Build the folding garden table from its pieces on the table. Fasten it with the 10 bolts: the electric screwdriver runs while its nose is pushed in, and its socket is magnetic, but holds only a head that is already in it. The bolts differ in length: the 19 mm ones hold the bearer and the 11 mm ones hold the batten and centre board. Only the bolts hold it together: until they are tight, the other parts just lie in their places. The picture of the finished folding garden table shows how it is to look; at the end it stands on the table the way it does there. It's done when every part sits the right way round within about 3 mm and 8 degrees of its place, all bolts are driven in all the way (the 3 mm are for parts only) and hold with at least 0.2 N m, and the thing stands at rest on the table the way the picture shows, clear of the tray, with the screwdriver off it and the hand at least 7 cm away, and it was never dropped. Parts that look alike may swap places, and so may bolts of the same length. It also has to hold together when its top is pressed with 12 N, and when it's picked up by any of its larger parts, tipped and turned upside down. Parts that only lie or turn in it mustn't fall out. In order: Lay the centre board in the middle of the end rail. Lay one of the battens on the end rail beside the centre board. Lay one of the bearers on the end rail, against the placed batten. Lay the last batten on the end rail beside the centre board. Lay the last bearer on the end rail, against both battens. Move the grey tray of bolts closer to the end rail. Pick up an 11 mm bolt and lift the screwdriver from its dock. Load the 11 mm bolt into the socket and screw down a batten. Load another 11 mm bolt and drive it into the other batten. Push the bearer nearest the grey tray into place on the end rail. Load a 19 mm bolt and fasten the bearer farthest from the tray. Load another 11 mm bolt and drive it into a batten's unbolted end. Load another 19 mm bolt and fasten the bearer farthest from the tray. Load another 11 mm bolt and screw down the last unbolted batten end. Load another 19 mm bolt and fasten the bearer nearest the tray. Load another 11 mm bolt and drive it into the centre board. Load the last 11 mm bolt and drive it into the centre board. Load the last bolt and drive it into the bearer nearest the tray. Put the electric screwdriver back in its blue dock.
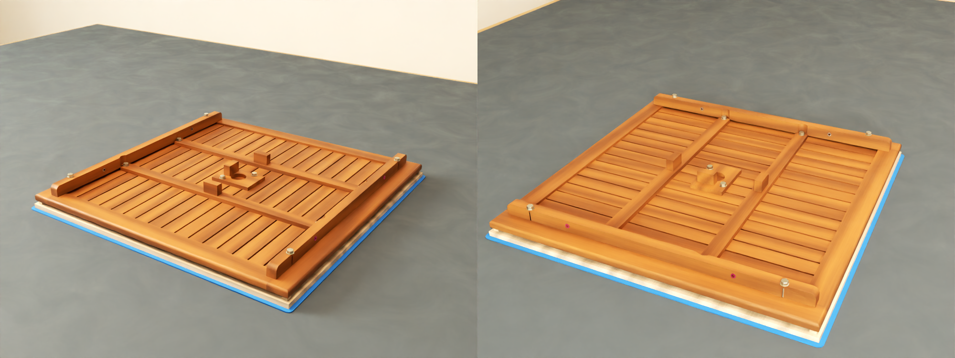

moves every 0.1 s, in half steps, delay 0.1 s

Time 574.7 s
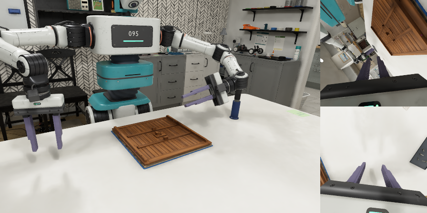C521 R412596402500600500403500476064e350516446 L524567451409524466536587466025e583533549

R414510445499514503537
R415512447499514503500
R415512449498514501500
R415512449498512501500
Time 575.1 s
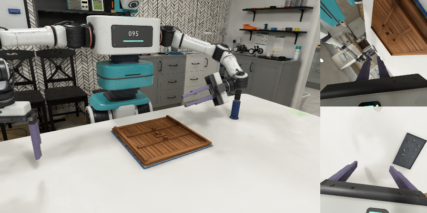C521 R393599390499600500401499487123e347516449 L524567451409524466536587466025e583533549

R415514449498512501500
R415516449498514501500
R418518450499514503500
R427520454499512503500
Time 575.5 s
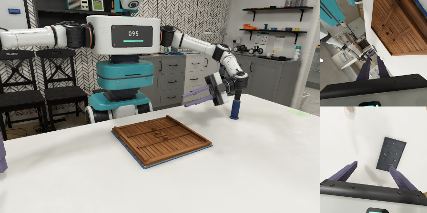C521 R374602379500600500400500497123e349517448 L524567451409524466536587466025e583533549

R442518462498508501500e526504476
R459512472498506501500 Le501502502
R473508482498504501500e515504486
R487504493
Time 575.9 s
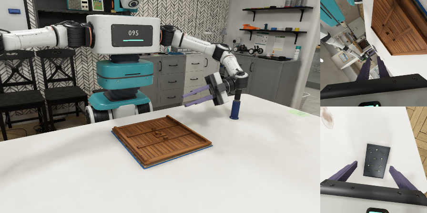C521 R361606370500600500400500504123e354519443 L524567451409524466536587466025e583532549

hold
hold
hold
R499500498
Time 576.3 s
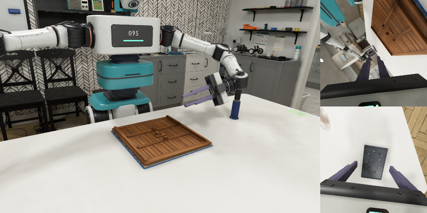C521 R359606369499600500400499505123e355519442 L524567451409524466536587466025e583532549

hold
hold
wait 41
R500502500500500500491
R500504500
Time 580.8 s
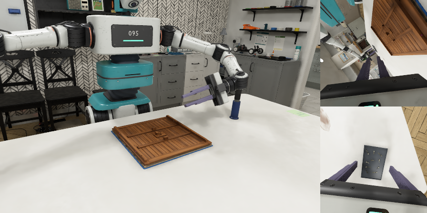C521 R359606369499600500400499505123e355519442 L524567451409524466536587466025e583532549

R500508500500500500486
R501516502
R503520501
R502522499
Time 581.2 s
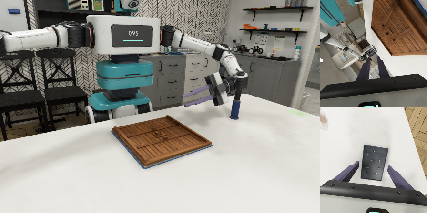C521 R359608369499600500400499505109e355520442 L524567451409524466536587466025e583532549

R502520499
R501516502
R501512502
R500508500
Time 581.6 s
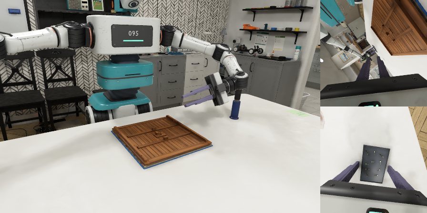C521 R359612369499600500400499505109e357521441 L524567451409524466536587466025e583532549

R499506498
hold
R502500499
R502500499500500500460
R502500499500500500460
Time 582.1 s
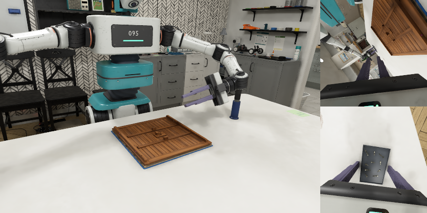C521 R359614369499600500400499505109e357522441 L524567451409524466536587466025e583532549

R500500500500500500460
R500500500500500500460
R500500500500500500490
R500500500500500500490
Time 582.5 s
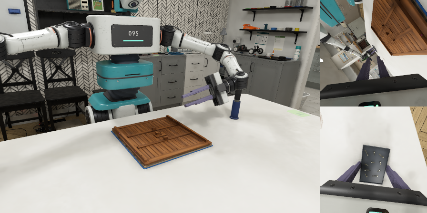C521 R359614369499600500400499505095e357522441 L524567451409524466536587466025e583532549

R500500500500500500490
hold
hold
hold
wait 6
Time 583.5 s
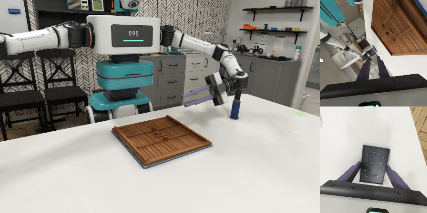C521 R359614369499600500400499505095e357522441 L524567451409524466536587466025e583532549

hold
hold
hold
hold
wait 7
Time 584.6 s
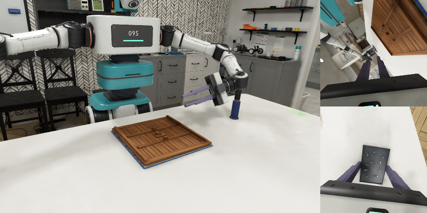C521 R359614369499600500400499505095e357522441 L524567451409524466536587466025e583532549

hold
hold
hold
hold
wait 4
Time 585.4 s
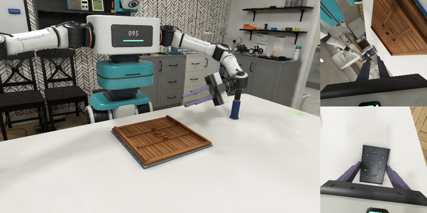C521 R359614369499600500400499505095e357522441 L524567451409524466536587466025e583532549

hold
hold
hold
hold
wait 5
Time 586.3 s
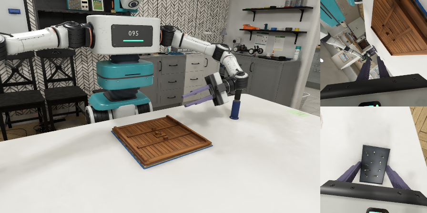C521 R359614369499600500400499505095e357522441 L524567451409524466536587466025e583532549

hold
hold
hold
hold
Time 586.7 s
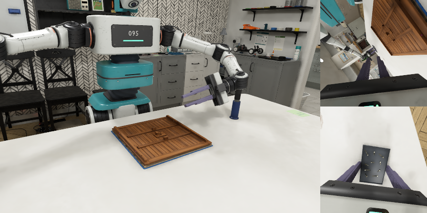C521 R359614369499600500400499505095e357522441 L524567451409524466536587466025e583532549

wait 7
R500498500
R500496500
R503494501
R505492504
R511488508
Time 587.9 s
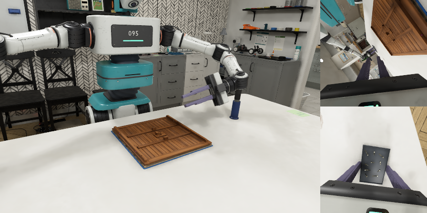C521 R360614369499600500400499505095e357522441 L524567451409524466536587466025e583532549

R516486510
R524486512
R528480515
R535480520
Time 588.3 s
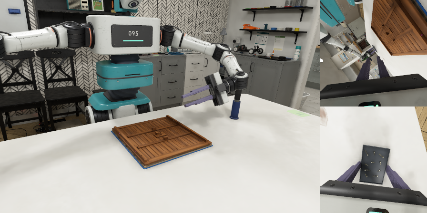C521 R364613372498600500400498505095e355520443 L524567451409524466536587466025e583532549

R544484525
R549490529
R553490533
R556492534
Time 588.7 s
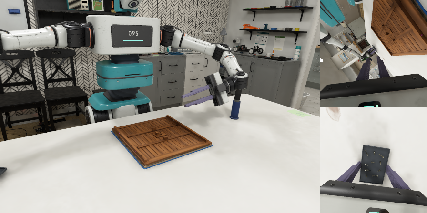C521 R373611377498600500400498505095e351519446 L524567451409524466536587466025e583532549

R558492533
R556494534
R555494537
R557494536
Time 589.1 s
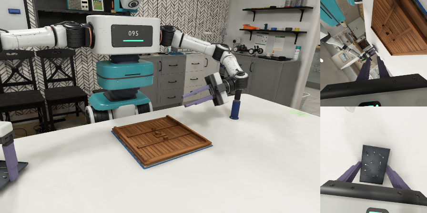C521 R386610385498600500400498505095e349518448 L524567451409524466536587466025e583532549

R558492533
R560492534
R558492535
R557492536
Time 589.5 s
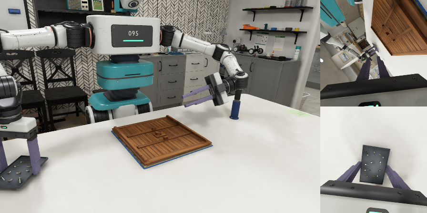C521 R399610393499600500400499505095e349518447 L524567451409524466536587466025e583532549

R557492536
R558492538e515498486
R557494536
R558494535
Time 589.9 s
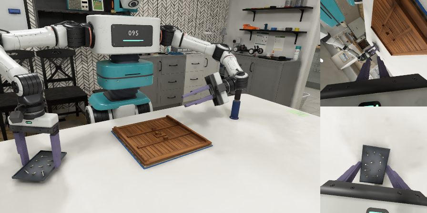C521 R411610401498600500400498505095e352519445 L524567451409524466536587466025e583532549

R559496537
R558494533
R553494533502500499500
R549496531e526500480
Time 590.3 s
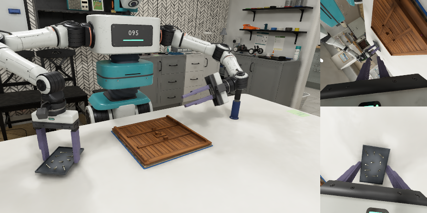C521 R424610408499600500400499505095e357520441 L524567451409524466536587466025e583532549

R546498528
R541498524
R535502520
R530502518
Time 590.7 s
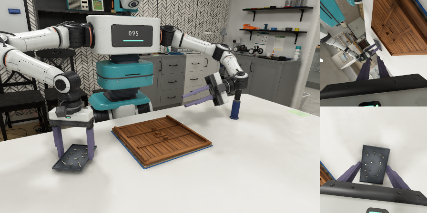C521 R433611414499600500400499506095e362521437 L524567451409524466536587466025e583532549

R522502516
R514502511
R508502507
R504500503
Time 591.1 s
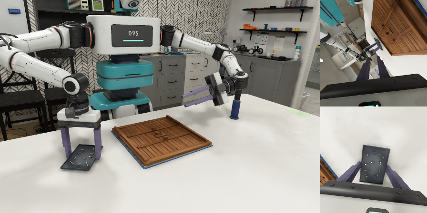C521 R438613417499600500400499505095e366522435 L524567451409524466536587466025e583532549

R501498502
R500498500
hold
R500496500
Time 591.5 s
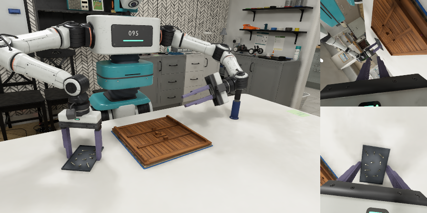C521 R438614417499600500400499505095e366523434 L524567451409524466536587466025e583532549

hold
hold
hold
hold
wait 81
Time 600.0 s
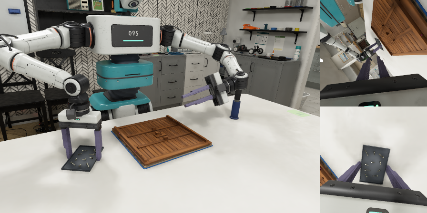C521 R438614417499600500400499505095e366523434 L524567451409524466536587466025e583532549

hold
hold
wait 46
R500502500500500500516 L505498506500502496500
L514498513500504487500
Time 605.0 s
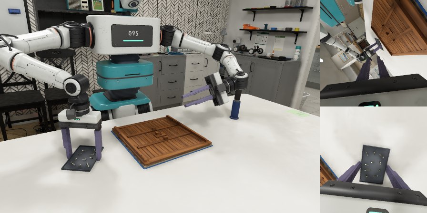C521 R438614417499600500400499505095e366523434 L524567451409525466536587466025e583532549

R500494500 L527496527501506475500
R500482500 L542494542501512462500
R500464500 L556492557500518448505
R498454501 L570494567502522438500
